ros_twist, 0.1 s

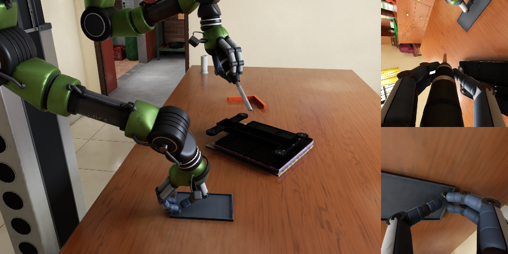R 358 -136 12, -28 7 -96, -85 -49 21, 7, tips 0 -13 129, 12 11 130, -12 11 131. L 461 109 278, 49 -56 -66, -43 51 -75, 19, tips 0 21 145, 12 -16 146, -12 -14 145. Base. Camera 512 -728 511, -18 89 -42, 98 19 -2

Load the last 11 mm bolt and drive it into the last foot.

right_twist: {linear: {x: 0.000, y: 0.000, z: 0.000}, angular: {x: 0.00, y: 0.00, z: 0.00}}
right_gripper: {position: 0.007}
right_thumb: {thumb_x: 0.000, thumb_y: 0.000, thumb_z: 0.000}
right_index: {index_x: 0.000, index_y: 0.000, index_z: 0.000}
right_middle: {middle_x: 0.000, middle_y: 0.000, middle_z: 0.000}
left_twist: {linear: {x: 0.000, y: 0.000, z: 0.000}, angular: {x: 0.00, y: 0.00, z: 0.00}}
left_gripper: {position: 0.004}
left_thumb: {thumb_x: 0.000, thumb_y: 0.000, thumb_z: 0.000}
left_index: {index_x: 0.000, index_y: 0.000, index_z: 0.000}
left_middle: {middle_x: 0.000, middle_y: 0.000, middle_z: 0.000}
cmd_vel: {linear: {x: 0.000, y: 0.000}, angular: {z: 0.00}}
